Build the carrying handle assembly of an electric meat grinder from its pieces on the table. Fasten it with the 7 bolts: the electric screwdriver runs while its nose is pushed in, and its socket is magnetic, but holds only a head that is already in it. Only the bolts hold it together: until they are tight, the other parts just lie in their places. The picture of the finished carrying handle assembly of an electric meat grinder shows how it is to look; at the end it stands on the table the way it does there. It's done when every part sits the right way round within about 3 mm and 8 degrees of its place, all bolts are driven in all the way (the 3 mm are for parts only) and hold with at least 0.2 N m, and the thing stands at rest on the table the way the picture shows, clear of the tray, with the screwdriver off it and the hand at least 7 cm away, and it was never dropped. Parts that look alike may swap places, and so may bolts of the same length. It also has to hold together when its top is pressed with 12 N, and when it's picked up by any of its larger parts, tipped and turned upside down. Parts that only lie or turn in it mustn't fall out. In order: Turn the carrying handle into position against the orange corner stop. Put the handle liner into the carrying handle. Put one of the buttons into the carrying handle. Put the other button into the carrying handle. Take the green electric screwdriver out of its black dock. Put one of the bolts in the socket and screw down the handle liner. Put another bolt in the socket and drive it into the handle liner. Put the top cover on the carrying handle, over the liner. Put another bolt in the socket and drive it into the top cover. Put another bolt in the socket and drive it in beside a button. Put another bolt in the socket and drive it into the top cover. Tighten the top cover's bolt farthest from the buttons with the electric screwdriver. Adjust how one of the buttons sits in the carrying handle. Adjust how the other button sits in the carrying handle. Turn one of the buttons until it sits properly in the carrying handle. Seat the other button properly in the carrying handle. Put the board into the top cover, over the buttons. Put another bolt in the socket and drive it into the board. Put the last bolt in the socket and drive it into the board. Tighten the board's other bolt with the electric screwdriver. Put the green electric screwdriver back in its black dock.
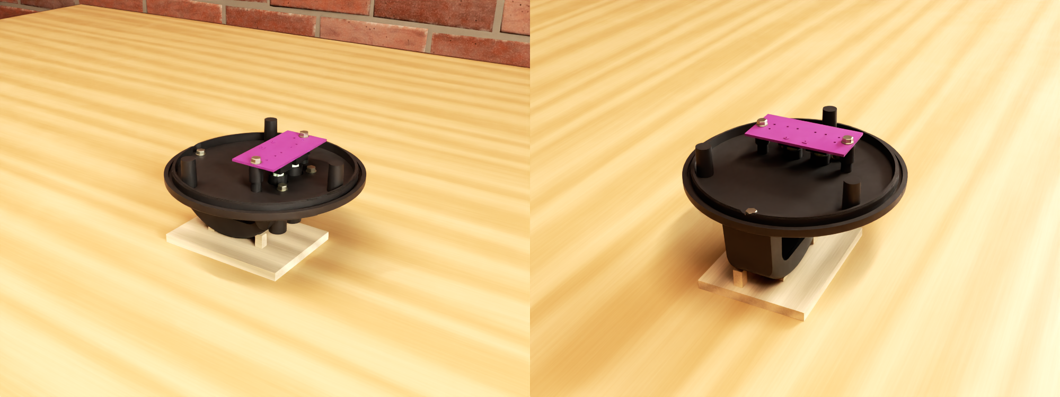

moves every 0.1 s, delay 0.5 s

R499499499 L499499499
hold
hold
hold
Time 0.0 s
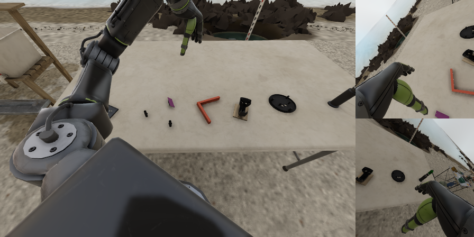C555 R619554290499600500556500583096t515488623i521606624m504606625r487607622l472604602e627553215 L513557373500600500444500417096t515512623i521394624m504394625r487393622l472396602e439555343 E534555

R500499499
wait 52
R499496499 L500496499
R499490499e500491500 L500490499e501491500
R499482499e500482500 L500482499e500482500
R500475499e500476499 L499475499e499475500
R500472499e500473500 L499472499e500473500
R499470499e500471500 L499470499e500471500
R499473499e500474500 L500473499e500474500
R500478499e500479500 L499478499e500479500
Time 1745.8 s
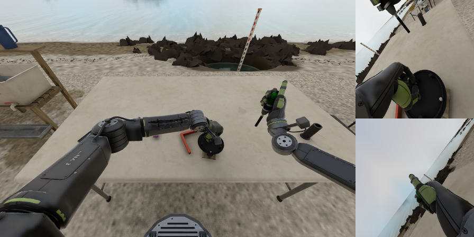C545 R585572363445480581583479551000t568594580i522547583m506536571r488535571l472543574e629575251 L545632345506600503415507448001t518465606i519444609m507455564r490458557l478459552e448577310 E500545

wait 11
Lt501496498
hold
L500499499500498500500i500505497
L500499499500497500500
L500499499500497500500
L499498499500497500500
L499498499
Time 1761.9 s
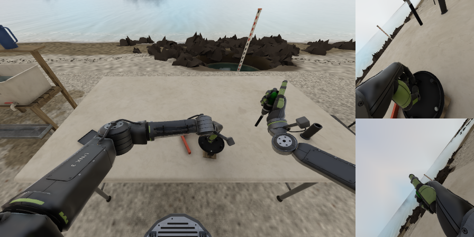C545 R585572363445480581583479551000t568594580i522547583m506536571r488535571l472543574e629575251 L545632346505600504434506425001t517466606i518444609m507455564r490458557l478459552e452579309 E500545

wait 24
L498498498
hold
L498499498
hold
hold
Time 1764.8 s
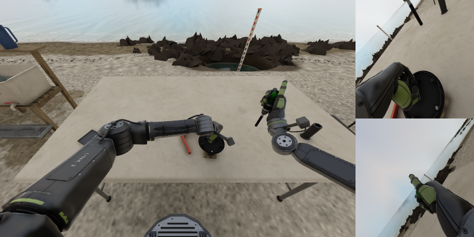C545 R585572363445480581583479551000t568594580i522547583m506536571r488535571l472543574e629575251 L545632346505600504434506425001t517466607i518444609m507455564r490458557l478459552e452579309 E500545

hold
hold
hold
hold
hold
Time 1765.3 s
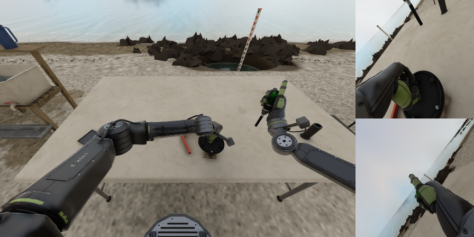C545 R585572363445480581583479551000t568594580i522547583m506536571r488535571l472543574e629575250 L545632346505600504434506425001t517465607i518444609m507455564r490458557l478459552e451579309 E500545

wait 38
L500499499
L500499500
hold
L500499500
hold
hold
hold
hold
hold
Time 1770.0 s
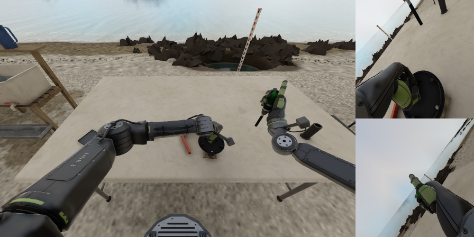C545 R585572363445480581583478551000t568594580i522547583m506536571r488535571l472543574e629575251 L545632346504600504434506425001t517466607i518444609m507455564r490458557l478459552e452579309 E500545

Lt501495498
hold
hold
hold
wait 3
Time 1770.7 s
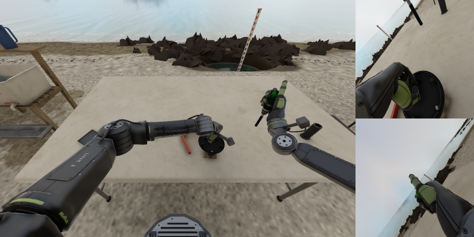C545 R585572363445480581583479551000t568594580i522547583m506536571r488535571l472543574e629575251 L545632346505600504434506425001t517466606i518444609m507455564r490458557l478459552e452579309 E500545

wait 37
L499499499501501500500
L498499498501503500500
L498498498500503500500
L498498499500503500500
L498498498500503500500
hold
L499499498500501500500
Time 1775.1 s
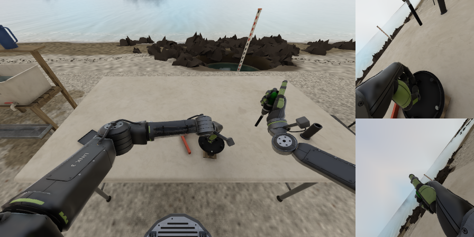C545 R585572363445480581583479551000t568594580i522547583m506536571r488535571l472543574e629575251 L545632346504600505433507426001t517466607i518444609m507455564r490458557l478459552e451579309 E500545

L499499499
hold
hold
hold
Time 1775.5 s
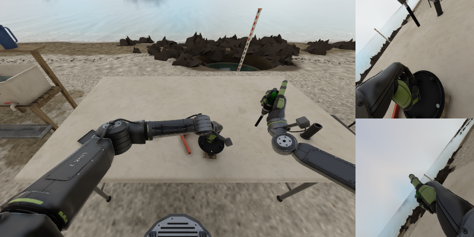C545 R585572363445480581583479551000t568594580i522547583m506536571r488535571l472543574e629575250 L545632345505600505430507429001t518465607i518444609m507455564r490458557l478459552e450579309 E500545

hold
hold
hold
hold
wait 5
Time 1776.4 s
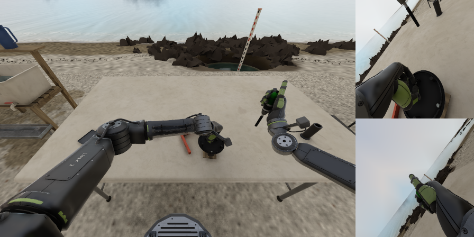C545 R585572363445480581583479551000t568594580i522547583m506536571r488535571l472543574e629575251 L545632345504600505430506429001t518465607i518444609m507455564r490458557l478459552e450579309 E500545

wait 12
Lt500495497
hold
hold
hold
hold
hold
hold
hold
hold
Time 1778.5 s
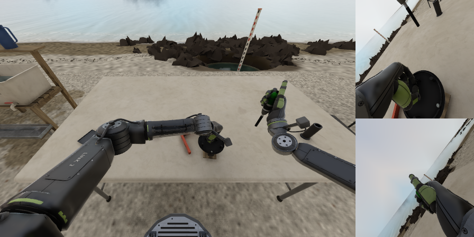C545 R585572363445480581583479551000t568594580i522547583m506536571r488535571l472543574e629575251 L545632345504600505430506429001t517465607i518444609m507455564r490458557l478459552e450579309 E500545

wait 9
L499499500
L500499500
L500498500
L500498500
hold
hold
hold
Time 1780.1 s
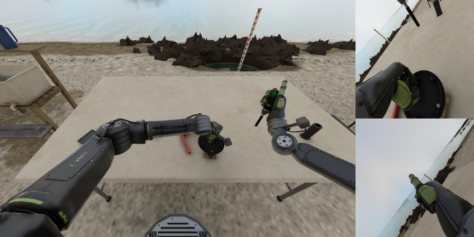C545 R585572363445480581583479551000t568594580i522547583m506536571r488535571l472543574e629575251 L545632346504600505430506429001t517466606i518444609m507455564r490458557l478459552e451579309 E500545

hold
hold
hold
hold
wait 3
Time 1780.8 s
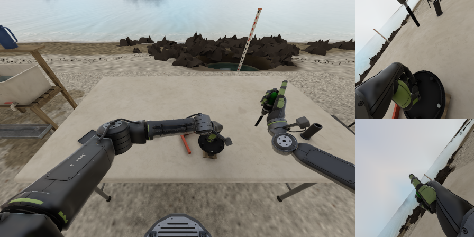C545 R585572363445480581583479551000t568594580i522547583m506536571r488535571l472543574e629575251 L545632346504600505430506429001t517466606i518444609m507455564r490458557l478459552e451579309 E500545

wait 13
Lt501495498
hold
hold
hold
hold
hold
hold
hold
